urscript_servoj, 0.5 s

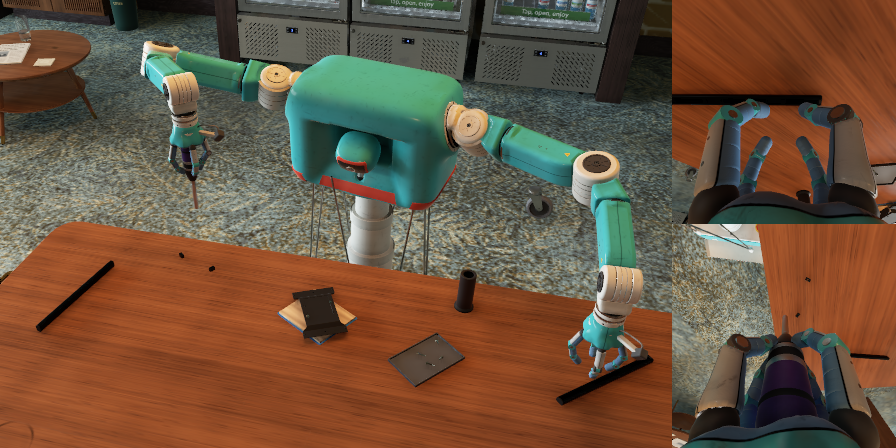R joints 74 90 -51 123 108 -97 92, 359 -347 264, -1 0 -100, 78 -62 -1, 27, tips 0 -18 123, 20 0 122, 0 23 122, -20 0 122. L joints 47 88 -58 63 -80 77 -6, 413 673 96, -1 -1 -100, 99 15 -1, 46, tips 0 30 123, 30 0 123, 0 -29 123, -29 0 123. Torso joints 398. Base. Camera 1542 614 1156, -73 -35 -58, -43 90 1
servoj([1.2836, 1.5644, -0.8950, 2.1532, 1.8871, -1.6875, 1.6096]) # right
rq_move(200) # right
set_thumb([0.000, -0.018, 0.123]) # right
set_index([0.020, 0.000, 0.122]) # right
set_middle([0.000, 0.023, 0.122]) # right
set_ring([-0.020, 0.000, 0.122]) # right
servoj([0.8209, 1.5331, -1.0175, 1.0992, -1.3896, 1.3506, -0.1029]) # left
rq_move(162) # left
set_thumb([0.000, 0.030, 0.123]) # left
set_index([0.030, 0.000, 0.123]) # left
set_middle([0.000, -0.029, 0.123]) # left
set_ring([-0.029, 0.000, 0.123]) # left
set_torso([0.398])
set_base([0.000, 0.000, 0.0000])

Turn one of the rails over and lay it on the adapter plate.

servoj([1.2860, 1.5641, -0.8938, 2.1527, 1.8889, -1.6900, 1.6106]) # right
rq_move(230) # right
set_thumb([-0.001, 0.009, 0.106]) # right
set_index([-0.018, 0.002, 0.092]) # right
set_middle([-0.002, -0.019, 0.087]) # right
set_ring([0.020, 0.002, 0.087]) # right
servoj([0.7894, 1.4984, -1.0260, 1.0834, -1.3958, 1.3034, -0.1025]) # left
rq_move(161) # left
set_middle([0.000, -0.030, 0.124]) # left
set_ring([-0.030, 0.000, 0.123]) # left
set_base([0.000, 0.000, -0.0001])
